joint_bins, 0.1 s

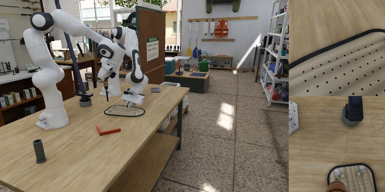R joints 19 -14 22 140 25 81 28, 281 -71 275, -54 0 -84, -2 100 1, 33. L joints 10 29 26 134 83 34 28, 414 10 50, -20 -71 -67, -96 27 1, 1. Camera 1133 -1221 605, -40 86 -32, 91 42 -2

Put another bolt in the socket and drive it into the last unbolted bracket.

128 133 129 131 128 120 127 73 128 131 128 127 129 127 125 5
